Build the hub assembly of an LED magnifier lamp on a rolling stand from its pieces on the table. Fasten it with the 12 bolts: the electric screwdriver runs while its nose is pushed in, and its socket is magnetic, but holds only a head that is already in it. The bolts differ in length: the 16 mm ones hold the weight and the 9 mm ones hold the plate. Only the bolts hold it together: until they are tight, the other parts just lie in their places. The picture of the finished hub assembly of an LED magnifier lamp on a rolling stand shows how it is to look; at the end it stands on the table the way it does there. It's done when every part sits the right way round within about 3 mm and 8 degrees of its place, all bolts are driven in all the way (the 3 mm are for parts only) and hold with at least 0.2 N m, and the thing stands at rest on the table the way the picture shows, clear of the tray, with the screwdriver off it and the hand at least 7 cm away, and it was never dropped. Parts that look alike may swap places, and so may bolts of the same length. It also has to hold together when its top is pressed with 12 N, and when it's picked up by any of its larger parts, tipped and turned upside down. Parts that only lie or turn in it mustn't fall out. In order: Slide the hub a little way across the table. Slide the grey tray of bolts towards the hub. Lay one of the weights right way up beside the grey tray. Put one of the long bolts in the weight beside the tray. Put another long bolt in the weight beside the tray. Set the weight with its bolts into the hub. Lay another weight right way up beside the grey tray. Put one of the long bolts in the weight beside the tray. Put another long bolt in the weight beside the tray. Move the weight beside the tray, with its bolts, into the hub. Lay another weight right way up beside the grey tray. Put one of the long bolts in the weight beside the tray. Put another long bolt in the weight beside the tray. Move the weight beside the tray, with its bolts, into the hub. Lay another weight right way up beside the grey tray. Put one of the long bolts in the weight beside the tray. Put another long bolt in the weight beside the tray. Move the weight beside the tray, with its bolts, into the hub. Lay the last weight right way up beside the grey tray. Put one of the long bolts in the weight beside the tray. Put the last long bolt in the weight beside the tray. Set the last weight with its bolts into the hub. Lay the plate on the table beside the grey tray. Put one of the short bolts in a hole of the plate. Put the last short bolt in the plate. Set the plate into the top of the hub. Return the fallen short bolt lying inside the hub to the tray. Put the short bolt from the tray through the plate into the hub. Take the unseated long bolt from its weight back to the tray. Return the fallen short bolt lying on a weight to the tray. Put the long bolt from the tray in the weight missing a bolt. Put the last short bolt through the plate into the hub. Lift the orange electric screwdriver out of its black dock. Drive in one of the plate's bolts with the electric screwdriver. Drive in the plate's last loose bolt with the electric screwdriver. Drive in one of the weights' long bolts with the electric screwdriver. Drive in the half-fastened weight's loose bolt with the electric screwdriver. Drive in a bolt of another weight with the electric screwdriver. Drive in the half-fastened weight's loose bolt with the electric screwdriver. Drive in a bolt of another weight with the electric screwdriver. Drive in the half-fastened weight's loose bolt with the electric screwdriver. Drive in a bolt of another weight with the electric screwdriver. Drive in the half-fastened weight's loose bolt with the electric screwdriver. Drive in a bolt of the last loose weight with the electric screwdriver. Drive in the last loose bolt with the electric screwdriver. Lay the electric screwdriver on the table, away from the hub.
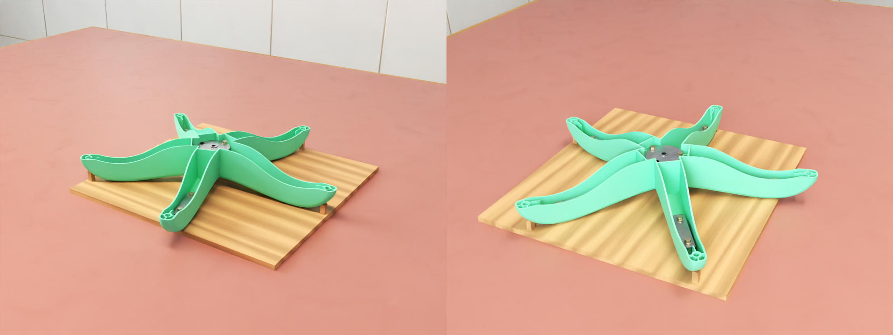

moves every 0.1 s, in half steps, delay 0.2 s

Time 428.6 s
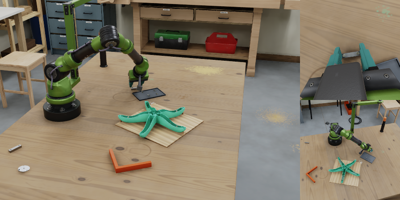C526 R480700704483574565597500526046e458609614

R500500500500500500496
hold
R500500500500500500496
hold
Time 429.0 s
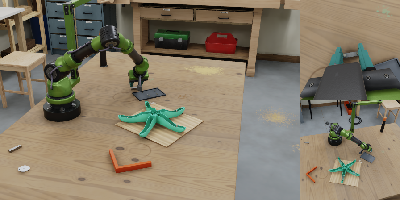C526 R480700704483574565597500526039e458609614

hold
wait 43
Re511542459
hold
hold
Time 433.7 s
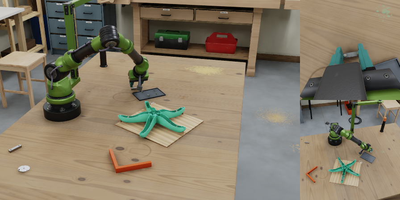C526 R480700704483574565597500526039e458609614

hold
hold
hold
hold
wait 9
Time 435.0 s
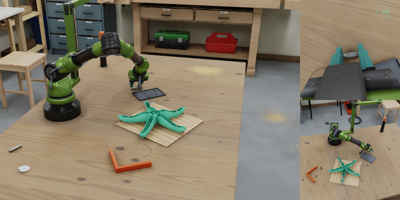C526 R480700704483574565597500526039e459614609

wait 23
R500492500
R500472500
R502452494500502500500
R505442482500512500500
R508444470501522498500
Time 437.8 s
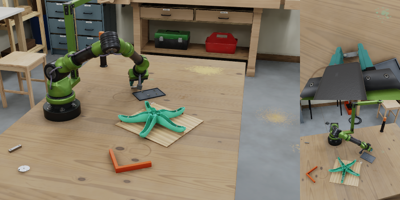C526 R480696704483574565597500525039e456611609

R513460458499530497500
R516476451499534497500
R517486446501536498500
R516492443499536497500
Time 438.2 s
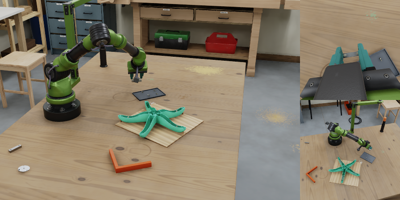C526 R482686697497575567600498507039e445601602

R516496443499536497500
R516498443499538497500
R515498445499538497500
R516500443499536497500
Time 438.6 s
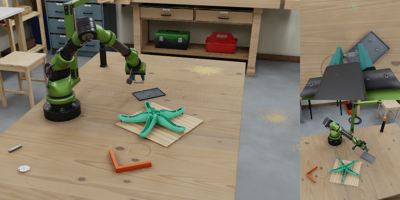C526 R485684686514574565598496483039e436596599

R516502443498536499500
R514500442497536498500
R516500441498536496500
R516500441499538497500
